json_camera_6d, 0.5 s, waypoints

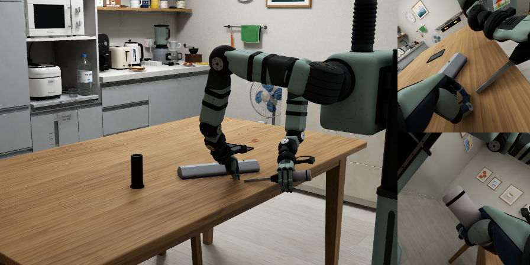R 306 193 1708, -1 95 -32, -31 -30 -90, 0, tips 14 43 99, 18 45 104, 4 34 99, -9 39 99. L 135 166 1771, 29 94 16, -19 22 -96, 0, tips 15 -33 90, 16 -44 91, 6 -38 53, -9 -36 48. Base. Camera 1326, 1 -97 -23
{"right": {"position": [0.306, 0.193, 1.708], "rotation": [0.949, -0.094, -0.300, -0.314, -0.303, -0.900], "gripper": 0.000, "thumb": [0.014, 0.043, 0.099], "index": [0.018, 0.045, 0.104], "middle": [0.004, 0.034, 0.099], "ring": [-0.009, 0.039, 0.099]}, "left": {"position": [0.135, 0.166, 1.771], "rotation": [0.937, -0.250, -0.243, -0.190, 0.219, -0.957], "gripper": 0.000, "thumb": [0.015, -0.033, 0.090], "index": [0.016, -0.044, 0.091], "middle": [0.006, -0.038, 0.053], "ring": [-0.009, -0.036, 0.048]}, "base": [0.000, 0.000, 0.000]}

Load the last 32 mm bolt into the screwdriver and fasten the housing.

{"right": {"position": [0.306, 0.193, 1.708], "rotation": [0.948, -0.097, -0.302, -0.317, -0.301, -0.899], "gripper": 0.000, "thumb": [0.019, 0.067, 0.083], "index": [0.016, 0.021, 0.090], "middle": [0.004, 0.036, 0.101], "ring": [-0.009, 0.037, 0.098]}, "left": {"position": [0.139, 0.173, 1.771], "rotation": [0.937, -0.250, -0.244, -0.190, 0.219, -0.957], "gripper": 0.000, "thumb": [0.016, -0.038, 0.087], "index": [0.017, -0.040, 0.089], "middle": [0.006, -0.038, 0.053], "ring": [-0.008, -0.035, 0.047]}, "base": [0.000, 0.000, 0.000]}
